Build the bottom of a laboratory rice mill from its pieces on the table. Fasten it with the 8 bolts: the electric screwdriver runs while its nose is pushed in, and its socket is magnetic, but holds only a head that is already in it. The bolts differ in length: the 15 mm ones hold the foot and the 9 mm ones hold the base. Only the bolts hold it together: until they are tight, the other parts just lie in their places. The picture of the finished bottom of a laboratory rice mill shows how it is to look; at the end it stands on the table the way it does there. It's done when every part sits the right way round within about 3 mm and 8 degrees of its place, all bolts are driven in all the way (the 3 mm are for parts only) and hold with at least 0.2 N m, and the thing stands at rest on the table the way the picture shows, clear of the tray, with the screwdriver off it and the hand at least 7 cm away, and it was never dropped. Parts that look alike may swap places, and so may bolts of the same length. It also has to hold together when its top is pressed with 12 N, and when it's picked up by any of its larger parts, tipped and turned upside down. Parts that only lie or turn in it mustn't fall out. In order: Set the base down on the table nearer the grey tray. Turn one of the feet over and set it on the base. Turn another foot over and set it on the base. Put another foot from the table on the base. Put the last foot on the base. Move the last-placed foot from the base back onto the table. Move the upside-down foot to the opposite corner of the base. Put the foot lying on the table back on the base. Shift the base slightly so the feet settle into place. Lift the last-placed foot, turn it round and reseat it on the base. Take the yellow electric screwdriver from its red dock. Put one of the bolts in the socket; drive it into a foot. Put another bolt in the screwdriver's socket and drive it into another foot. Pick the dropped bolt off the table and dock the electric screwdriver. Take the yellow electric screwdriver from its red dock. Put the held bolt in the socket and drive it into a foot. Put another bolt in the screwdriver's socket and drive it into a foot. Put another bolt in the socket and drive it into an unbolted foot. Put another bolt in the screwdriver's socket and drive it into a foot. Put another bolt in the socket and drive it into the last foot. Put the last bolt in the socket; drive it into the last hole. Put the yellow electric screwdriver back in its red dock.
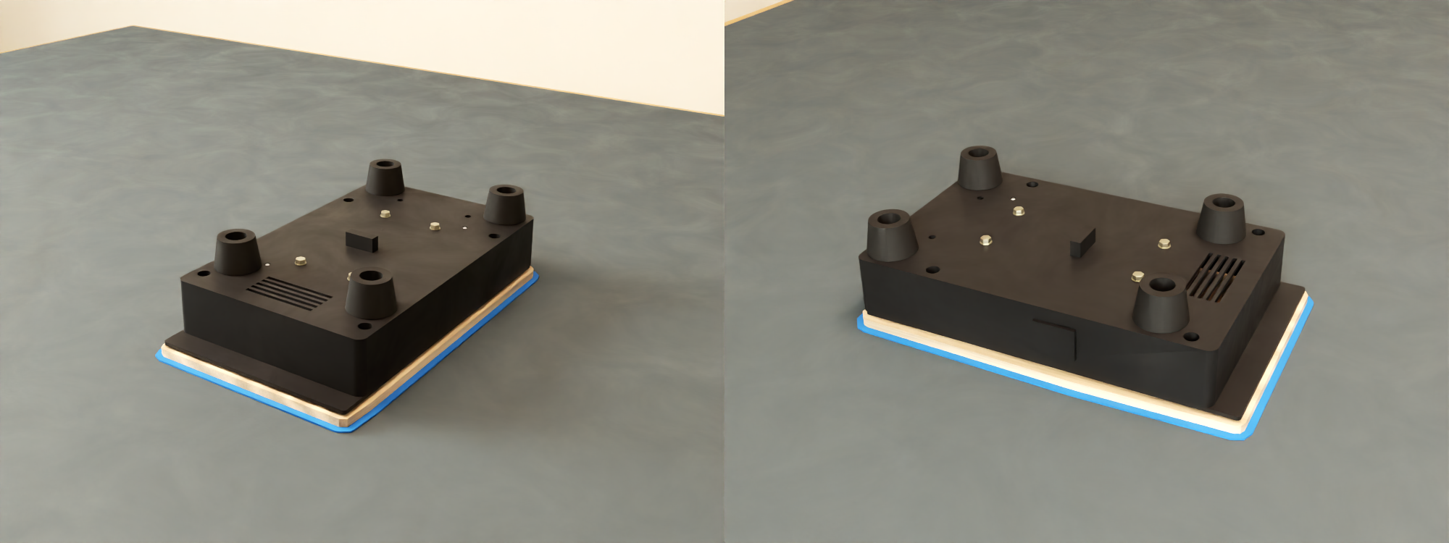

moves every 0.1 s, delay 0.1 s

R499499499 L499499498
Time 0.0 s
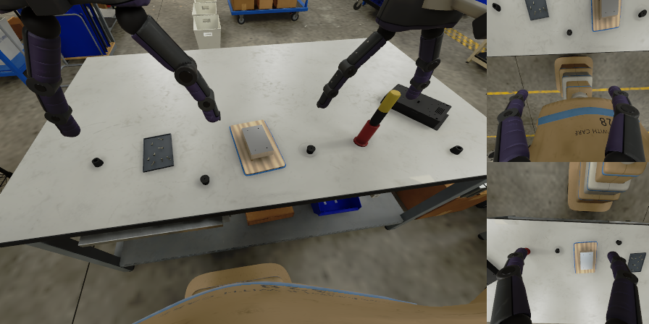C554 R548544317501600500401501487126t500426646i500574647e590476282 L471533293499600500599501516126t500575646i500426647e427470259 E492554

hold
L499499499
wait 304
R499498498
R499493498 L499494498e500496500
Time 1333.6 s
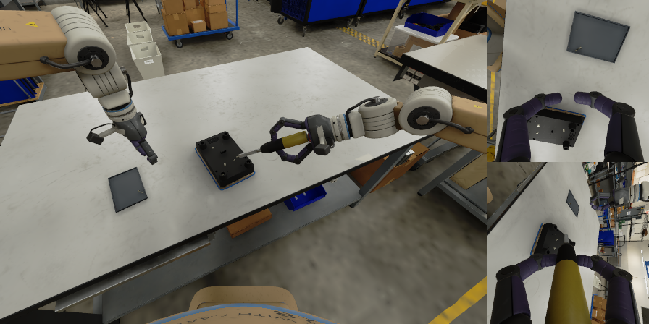C550 R521591344417553514454419537023t500479630i500518631e614543288 L431604343502600498421503562016t500517630i500484631e404517300 E500550

R539491512500490480500 L489505493500461500500e491505497
R539489513501490479500 L489504494500461501500
R540491512502489478500e464457515 L489504493500461501500e493504498
R539492511502489478500 L489505494500462500500
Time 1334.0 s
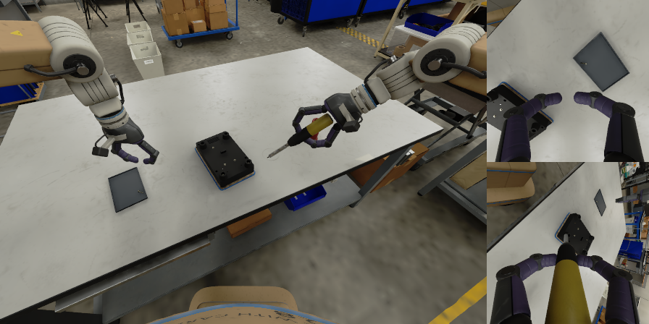C550 R539588349434575504428436528023t500479630i500518631e607527293 L427606341502600499400502507016t500517630i500484631e399518298 E500550

R540493509503489477500 L488506494500461500500e494503498
R539494508504489477500 L489506494500461501500
R540495506505489477500 L490505495500461501500
R539496504505489478500 L490505495500462500500
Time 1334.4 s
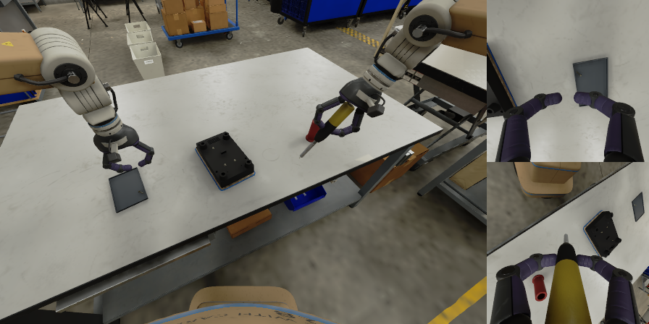C550 R555587353457590498411458515022t500479630i500518631e592513297 L423609339502600500409502458016t500517630i500484631e395521296 E500550

R535498502505490480500 L490505495500463500500e496502498
R530499502505492482500e484499503 L491504495500465500500
R524500500503494486500 L493502496500472500500
R516499498502495491500 L495501496500481500500
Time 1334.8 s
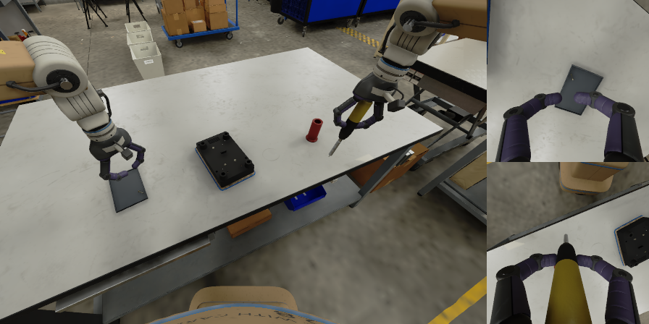C550 R573587356488599501401488497023t500479630i500518631e585509298 L418612338500600501450501413016t500517630i500484631e391522295 E500550

R508499497502497495500 L498500497500490500500
L500499498
R501498498500500499500
hold
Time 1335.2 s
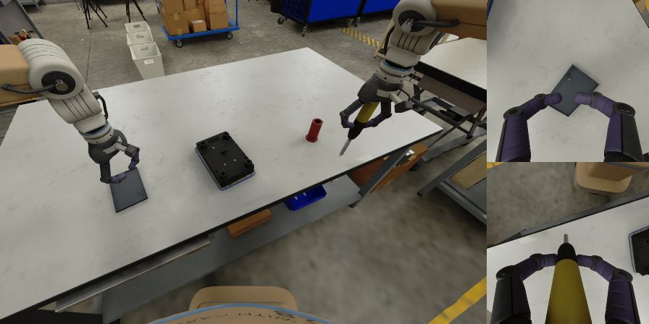C550 R577587356496600503400497493023t500479630i500518631e585508297 L417613337500600501467501405016t500517630i500484631e390523294 E500550

hold
hold
B500500502
B500499510
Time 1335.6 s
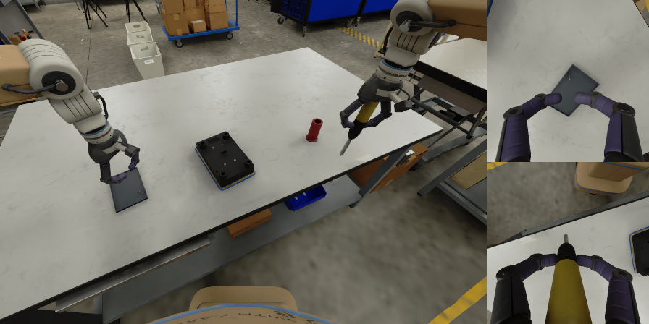C550 R577587356497600502400497493023t500479630i500518631e584508298 L417613337500600501467501406016t500517630i500484631e390524294 E500550

B501498522
B501497534
B502496544
B502496554
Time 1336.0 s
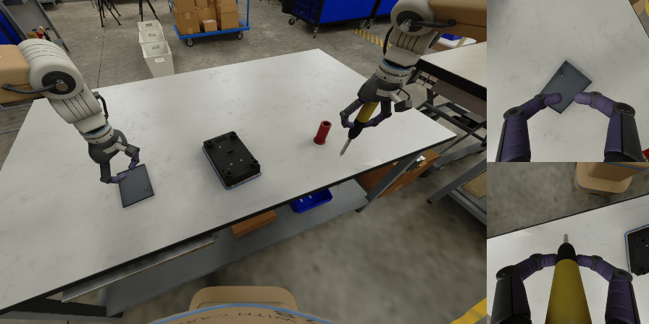C550 R577587356497600502400497493023t500479630i500518631e584508298 L417613337500600501467501406016t500517630i500484631e390523294 E500550

B502495563
B503494571
B503494575
B503494576
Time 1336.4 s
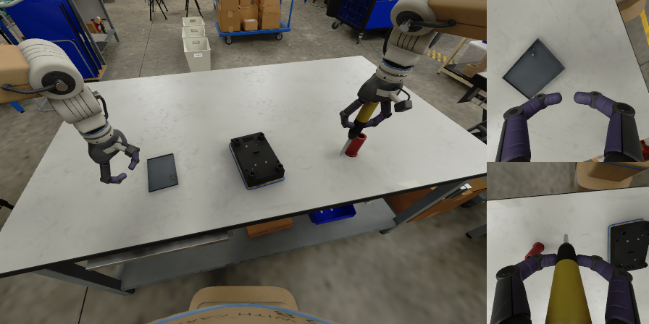C550 R577587356497600502400497492023t500479630i500518631e584508298 L417613337500600501467501406016t500517630i500484631e390523295 E500550

B503494579
B503494578
B503494574
B502495566
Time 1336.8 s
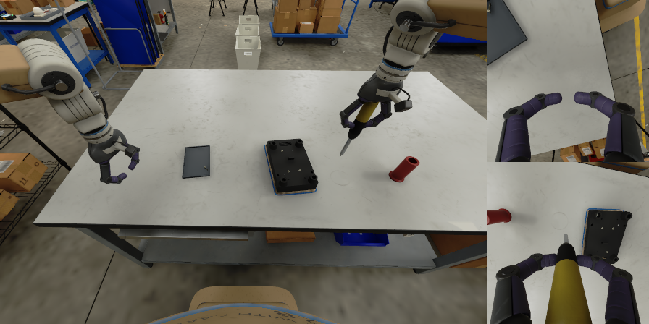C550 R577587356497600502400497492022t500479630i500518631e584508298 L417613337500600501467501406016t500517630i500484631e390523294 E500550

B502495560
B502496551
B502497540
B501498530
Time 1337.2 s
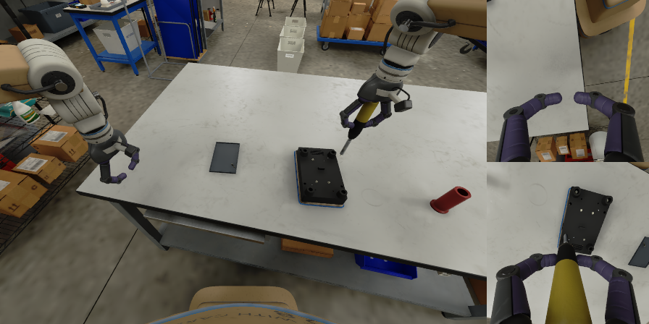C550 R577587356497600502400497493022t500479630i500518631e584508298 L417613337501600501467501406016t500517630i500484631e390523294 E500550

B500498518
hold
hold
hold
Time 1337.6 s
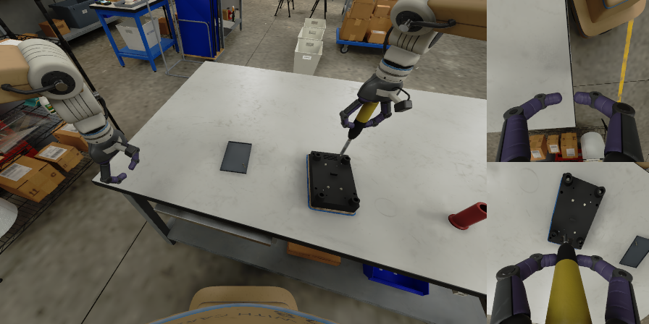C550 R577587356497600502400497493022t500479630i500518631e584508298 L417613337501600501467501406016t500517630i500484631e390523294 E500550

hold
hold
hold
hold
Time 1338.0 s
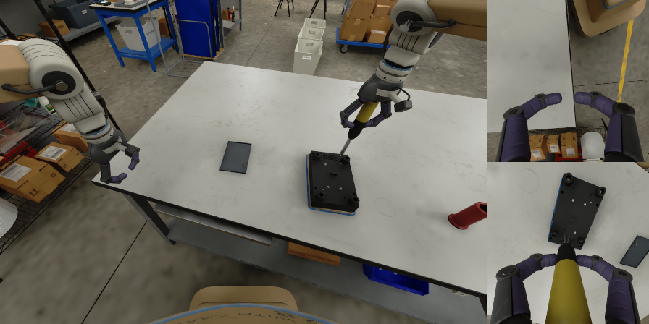C550 R577587356497600502400497493022t500479630i500518631e584508298 L417613337500600501467501406016t500517630i500484631e390523294 E500550

hold
hold
hold
hold
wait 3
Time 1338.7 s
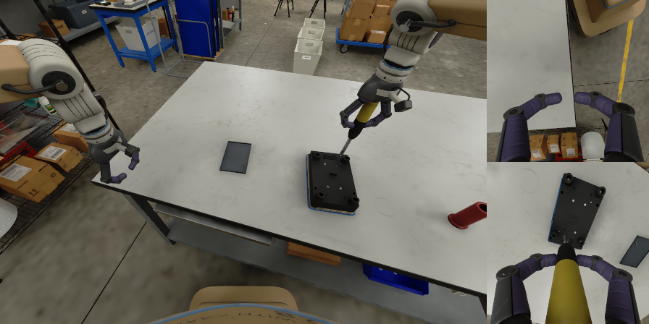C550 R577587356497600502400497493022t500479630i500518631e584508298 L417613337500600501467501406016t500517630i500484631e390523294 E500550

hold
hold
hold
hold
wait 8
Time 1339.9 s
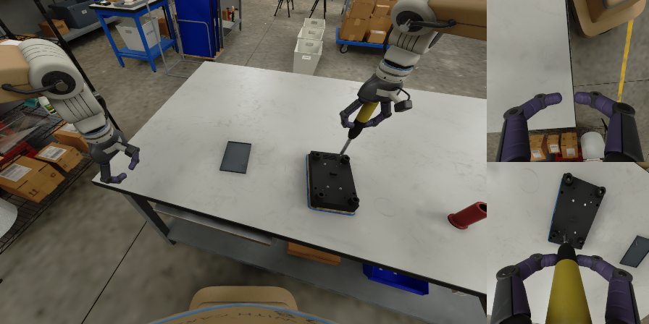C550 R577587356497600502400497493022t500479630i500518631e584508298 L417613337500600501467501406016t500517630i500484631e390523294 E500550

hold
hold
hold
hold
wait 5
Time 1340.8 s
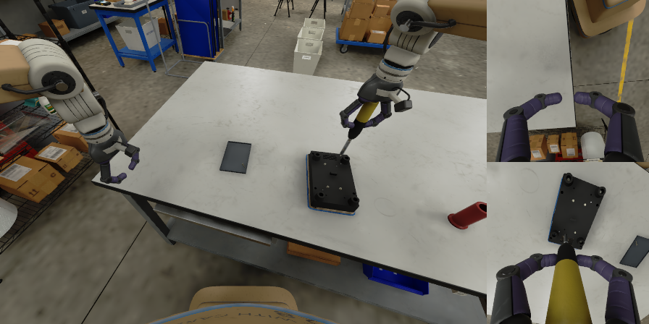C550 R577587356497600502400497493022t500479630i500518631e584508298 L417613337500600501467501406016t500517630i500484631e390523294 E500550

hold
hold
hold
hold
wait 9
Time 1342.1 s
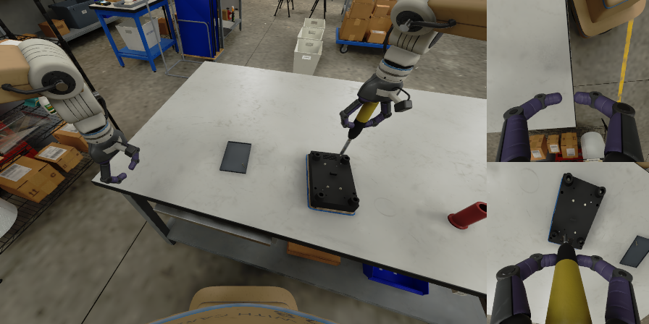C550 R577587356497600502400497493022t500479630i500518631e584508298 L417613337500600501467501406016t500517630i500484631e390523294 E500550

hold
hold
hold
hold
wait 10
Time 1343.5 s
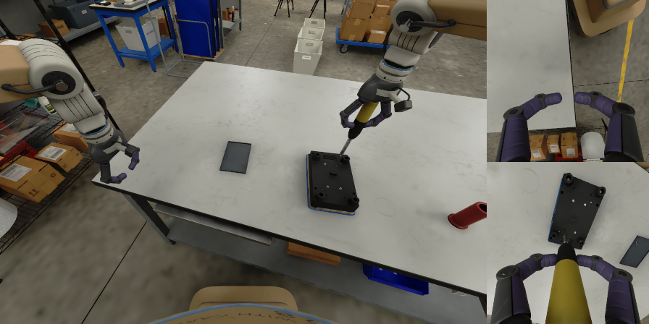C550 R577587356497600502400497493022t500479630i500518631e584508298 L417613337500600501467501406016t500517630i500484631e390523294 E500550

hold
hold
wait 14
R500500497
R501504496
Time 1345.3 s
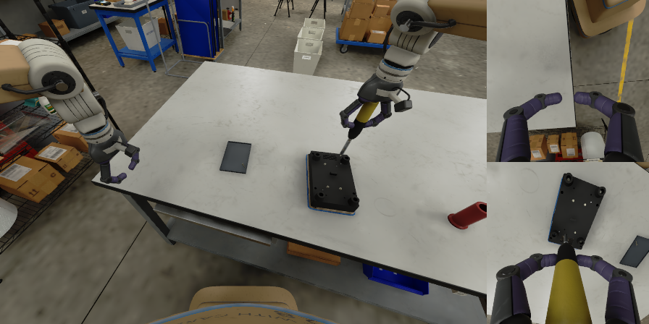C550 R577587356497600502400497493022t500479630i500518631e584508298 L417613337500600501467501406016t500517630i500484631e390523294 E500550

R502509495
R502514495
R502516495e505515504
R501514496
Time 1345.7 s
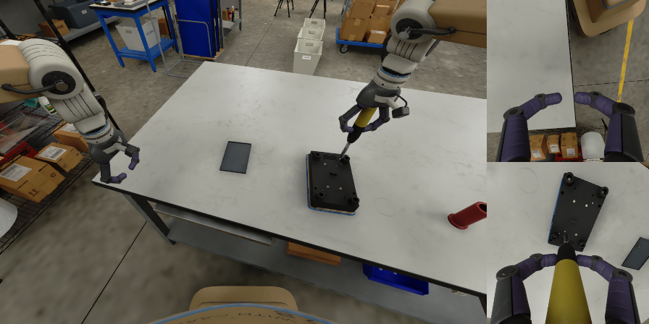C550 R578591355497600502400497493022t500479630i500518631e586510298 L417613337500600501467501406016t500517630i500484631e390523294 E500550

R501510497
R500506497
R500502497
Ri500471479
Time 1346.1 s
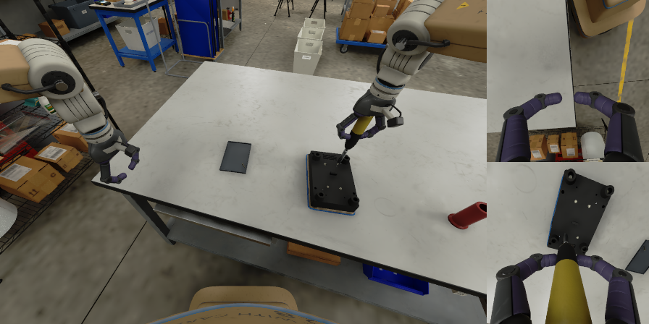C550 R578597355497600502400497493022t500479630i500518631e588514298 L417613337500600501467501406016t500517630i500484631e390523294 E500550

hold
R500498498
hold
hold
hold
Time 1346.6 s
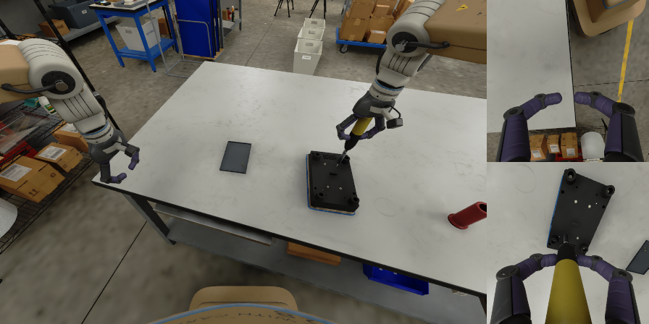C550 R578597355497600502400497493022t500479630i500518631e589514299 L417613337500600501467501406016t500517630i500484631e390523294 E500550

hold
hold
hold
hold
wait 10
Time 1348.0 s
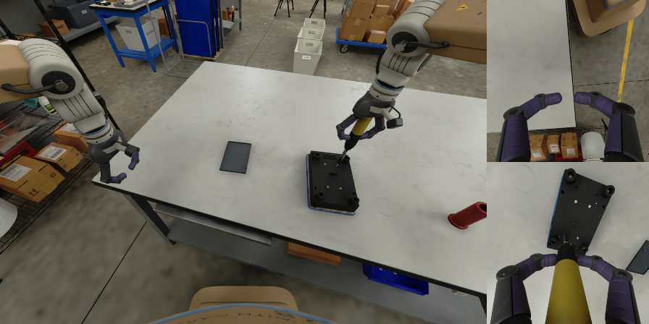C550 R578597355497600502400497493022t500479630i500518631e589514299 L417613337500600501467501406016t500517630i500484631e390523294 E500550

hold
hold
hold
hold
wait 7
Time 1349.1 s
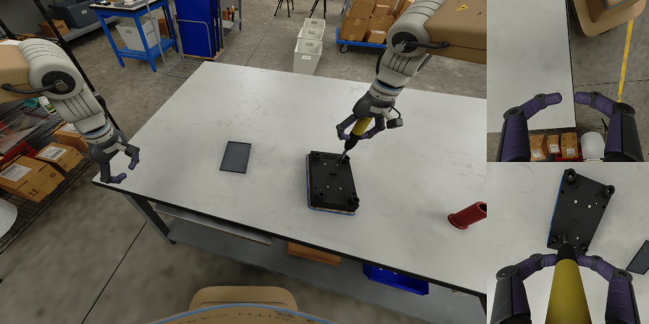C550 R578597355497600502400497493022t500479630i500518631e589514299 L417613337500600501467501406016t500517630i500484631e390523294 E500550

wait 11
Rt500519488
hold
hold
hold
hold
hold
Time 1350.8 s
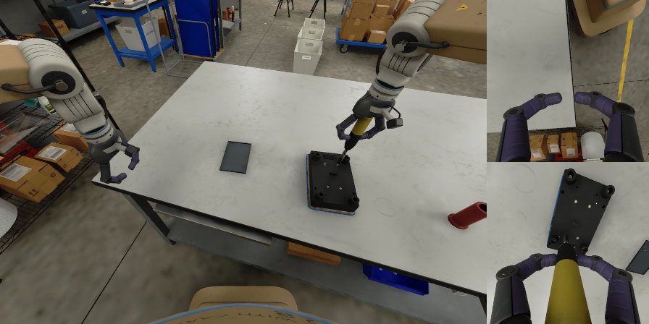C550 R578597355497600502400497493022t500479630i500518631e589514299 L417613337500600501467501406016t500517630i500484631e390523294 E500550

hold
hold
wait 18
R500499498
R501500498
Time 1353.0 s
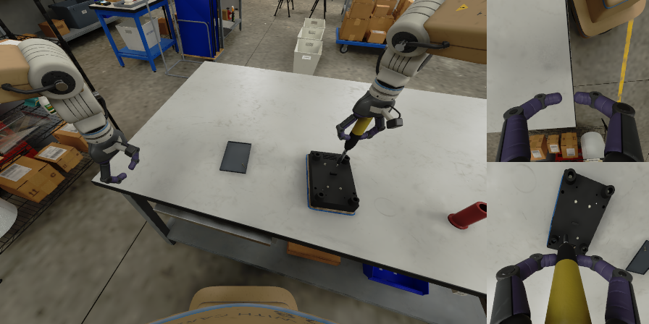C550 R578597355497600502400497493022t500479630i500518631e589514299 L417613337500600501467501406016t500517630i500484631e390523294 E500550

R501501499
R501501499
R500501498
R500501498
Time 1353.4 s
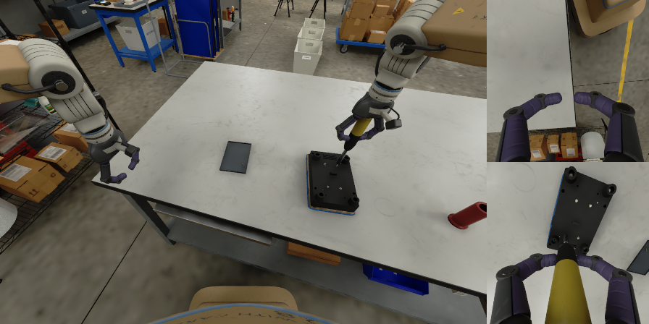C550 R578598355497600502400497492022t500479630i500518631e588515299 L417613337500600501467501406016t500517630i500484631e390523294 E500550

R500501498
R501500498
R501501498
R500501498
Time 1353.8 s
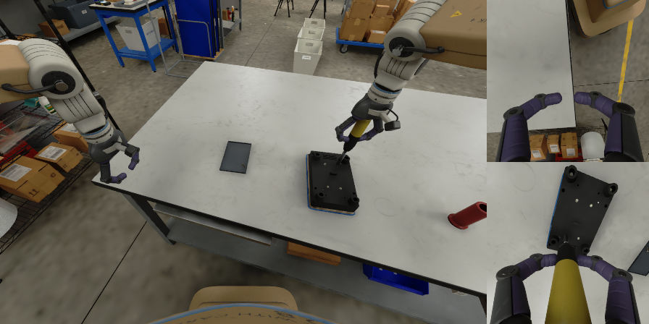C550 R578599355497600502400497493022t500479630i500518631e588515299 L417613337500600501467501406016t500517630i500484631e390523294 E500550

R500501498
R500498498
hold
hold
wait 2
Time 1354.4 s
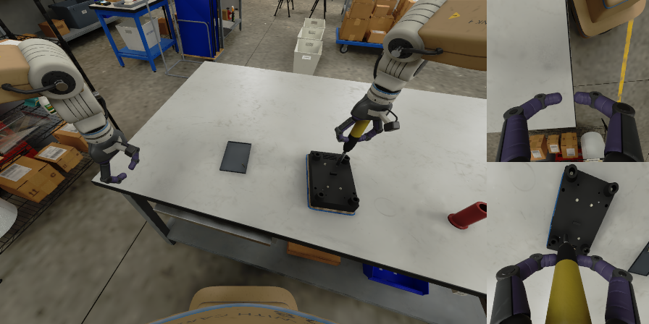C550 R578600355497600502400497493023t500479630i500518631e588516299 L417613337500600501467501406016t500517630i500484631e390523294 E500550

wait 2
R500501497
R500504497
R500506497
R501506498
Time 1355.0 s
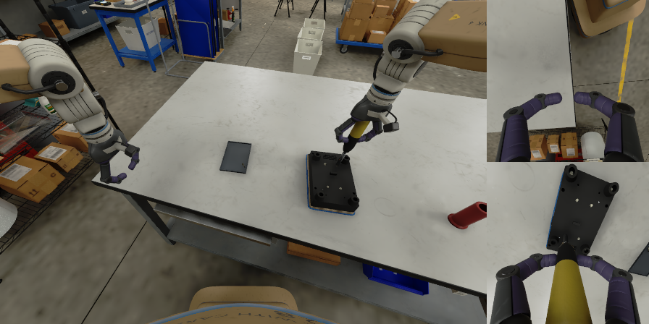C550 R578600355497600502400497493023t500479629i500518631e589516299 L417613337500600501467501406016t500517630i500484631e390523295 E500550

hold
R500504498i500471480
R500505498
hold
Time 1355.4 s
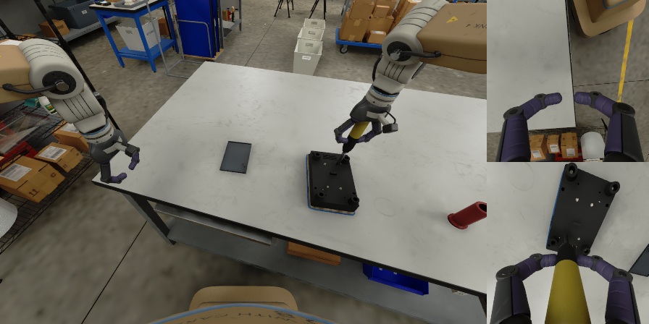C550 R578601356497600503400497493023t500479629i500518630e589517300 L417613337501600501467501406016t500517630i500484631e390524295 E500550

R501506497
hold
Rt500519490i500471480
hold
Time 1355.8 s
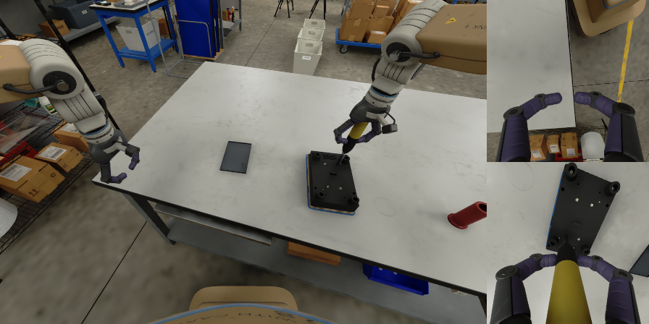C550 R578601356497600502400497493023t500479629i500518630e589517300 L417613338501600501467501406016t500517630i500484631e390524295 E500550

R501506498
hold
hold
hold
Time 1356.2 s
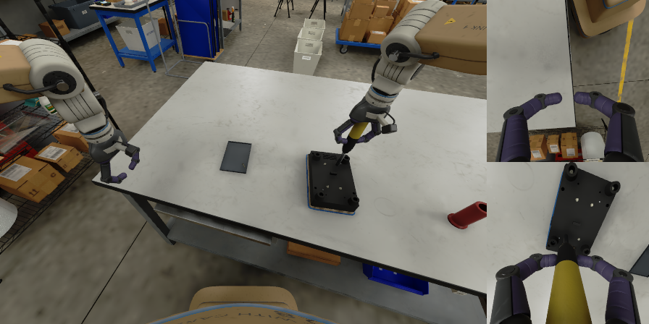C550 R578601356497600502400497493023t500479629i500518630e588517300 L417613338501600501467501406016t500517630i500484631e391524295 E500550

hold
R501506497
hold
hold
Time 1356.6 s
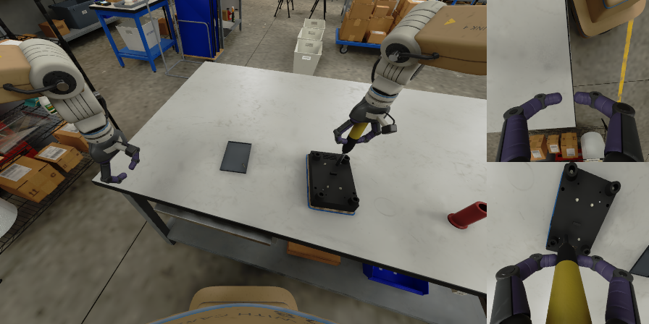C550 R578602356497600502400497493023t500479629i500518630e589517300 L417613338501600501467501406016t500517630i500484631e391524295 E500550

R501506498
hold
hold
R501506497
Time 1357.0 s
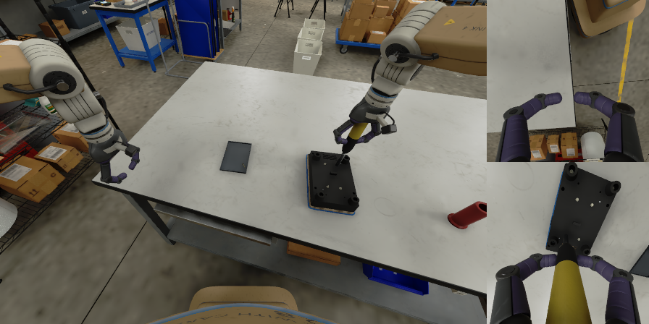C550 R578602356497600502400497493023t500479629i500518630e588517300 L417613338501600501467501406016t500517630i500484631e391524295 E500550

hold
hold
R501506498
hold
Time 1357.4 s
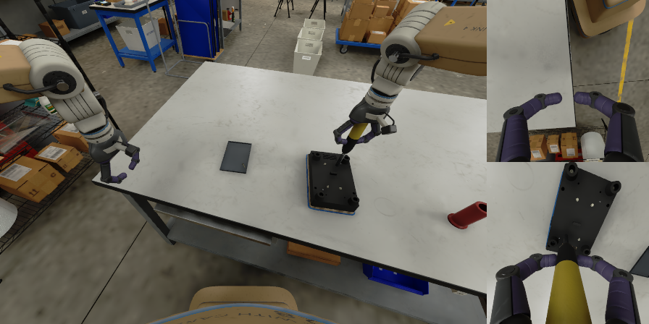C550 R578602356497600503400497493023t500479629i500518630e589517300 L417613338501600501467501406016t500517630i500484631e391524295 E500550

hold
R501506497
hold
hold
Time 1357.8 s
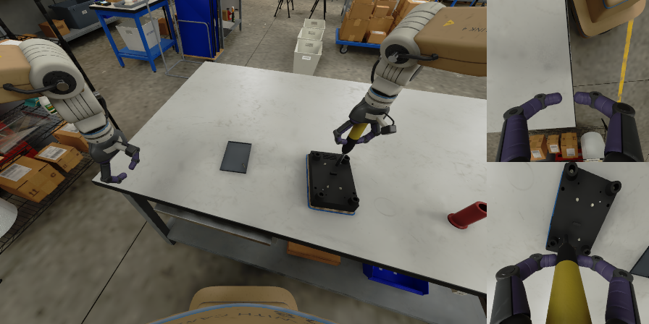C550 R578602356497600502400497493023t500479629i500518630e589518300 L417613338501600501467501406016t500517630i500484631e391524295 E500550

hold
hold
hold
hold
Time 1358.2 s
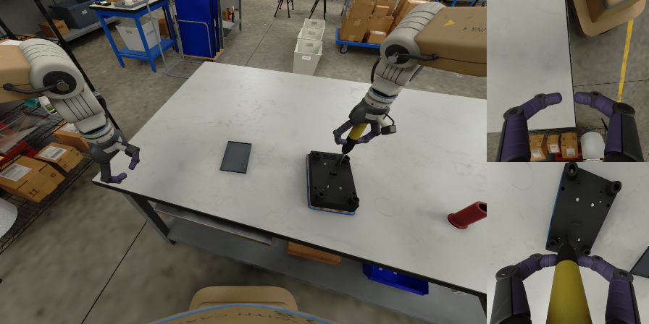C550 R578602356497600503400497492023t500479629i500518630e589518300 L417613338501600501467501406016t500517630i500484631e391524295 E500550

hold
hold
hold
hold
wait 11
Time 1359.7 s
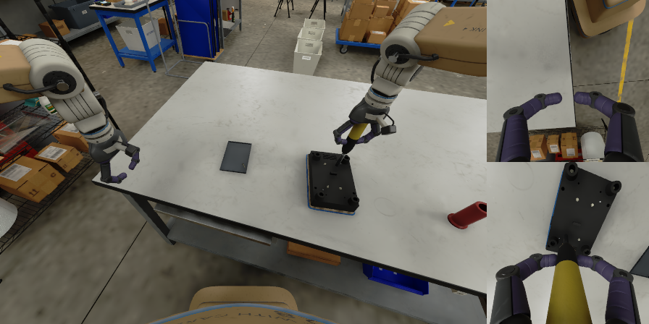C550 R578602356497600503400497493023t500479629i500518630e589518300 L417613338501600501467501406016t500517630i500484631e391524295 E500550

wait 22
Rt500519489
hold
hold
hold
hold
hold
R501503498
R500501498
R500499498
